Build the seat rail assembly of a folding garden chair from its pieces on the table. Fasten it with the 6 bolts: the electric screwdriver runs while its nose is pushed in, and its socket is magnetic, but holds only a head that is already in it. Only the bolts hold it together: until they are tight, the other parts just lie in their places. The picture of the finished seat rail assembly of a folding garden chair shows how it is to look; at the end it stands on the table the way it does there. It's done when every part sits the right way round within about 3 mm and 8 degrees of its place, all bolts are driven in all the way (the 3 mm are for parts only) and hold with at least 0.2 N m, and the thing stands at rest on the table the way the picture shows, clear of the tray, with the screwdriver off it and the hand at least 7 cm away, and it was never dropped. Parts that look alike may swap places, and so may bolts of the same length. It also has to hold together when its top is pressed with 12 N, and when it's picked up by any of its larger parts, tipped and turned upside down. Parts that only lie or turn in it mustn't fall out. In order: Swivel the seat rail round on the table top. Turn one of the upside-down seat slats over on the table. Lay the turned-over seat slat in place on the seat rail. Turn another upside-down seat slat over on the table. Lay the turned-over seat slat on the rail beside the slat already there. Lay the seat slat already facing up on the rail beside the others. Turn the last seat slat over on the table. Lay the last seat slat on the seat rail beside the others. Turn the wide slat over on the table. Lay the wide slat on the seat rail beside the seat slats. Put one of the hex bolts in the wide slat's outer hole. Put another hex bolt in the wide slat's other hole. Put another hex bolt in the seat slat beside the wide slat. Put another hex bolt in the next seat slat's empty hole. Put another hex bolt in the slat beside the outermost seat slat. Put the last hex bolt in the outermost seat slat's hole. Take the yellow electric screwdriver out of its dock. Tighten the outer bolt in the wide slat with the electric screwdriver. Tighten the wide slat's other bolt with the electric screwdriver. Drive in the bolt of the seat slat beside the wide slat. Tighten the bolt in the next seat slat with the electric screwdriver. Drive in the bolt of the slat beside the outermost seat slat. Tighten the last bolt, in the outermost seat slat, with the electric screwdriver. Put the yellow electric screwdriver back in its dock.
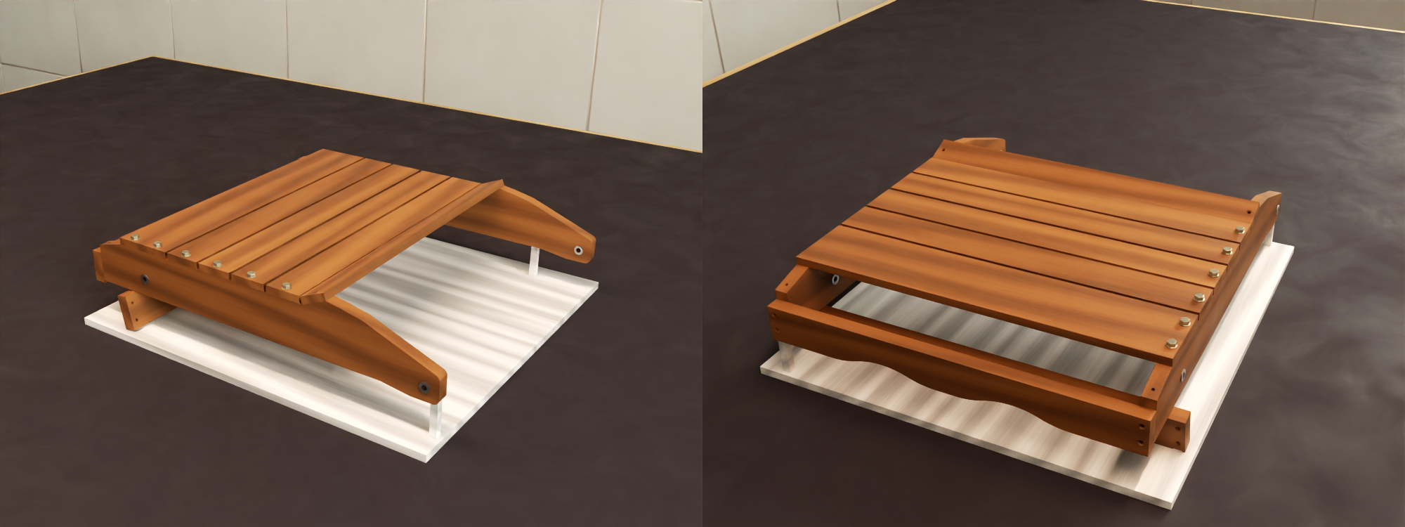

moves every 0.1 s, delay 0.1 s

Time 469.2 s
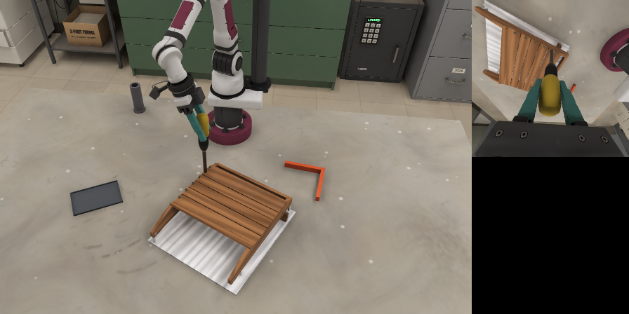C544 R477693471532594493524499597035

hold
hold
R501501500501497500500
R501498501501495500500
R501495501500496500500
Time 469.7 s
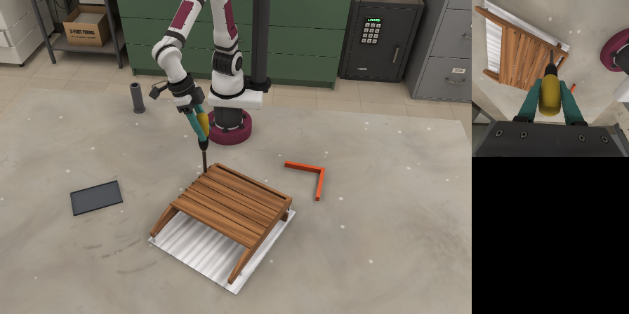C544 R477693471532594493523499597035

R500493500
R497491496
R494492492
R490495486
R489496483
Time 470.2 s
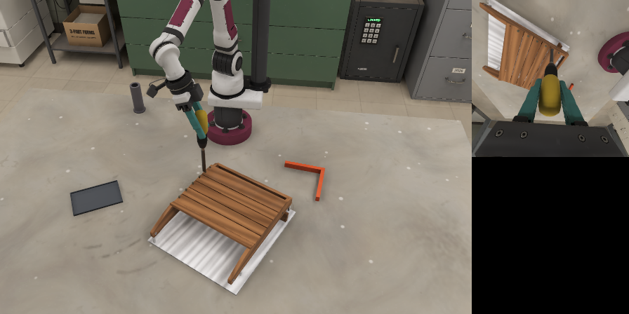C544 R476689469533594495519499598035

R492498488
hold
hold
hold
hold
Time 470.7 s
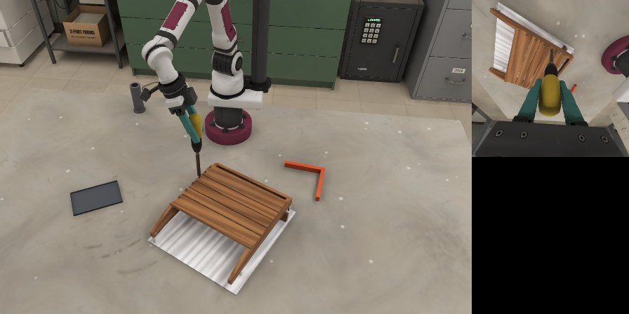C544 R473689465533594494519499598035

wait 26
R500500500
R500503501
R501504501
R500503500
R500502500
R500502500
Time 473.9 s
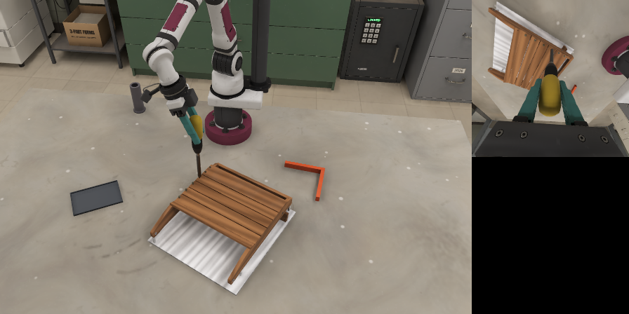C544 R473690465533594494519499598035

R500503500
R500503500
hold
hold
hold
R500503500
